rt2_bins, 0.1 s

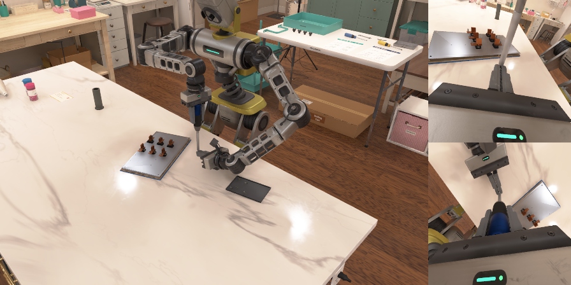R 358 139 978, 1 2 -100, 98 -20 0, 31. L 360 152 819, -9 -96 -26, -100 9 0, 2. Base. Camera 1246 1035 1683, -62 -56 -54, -67 74 0

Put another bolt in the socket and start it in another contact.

0 128 128 128 127 128 136 255 128 128 128 128 128 128 254 128 128 128
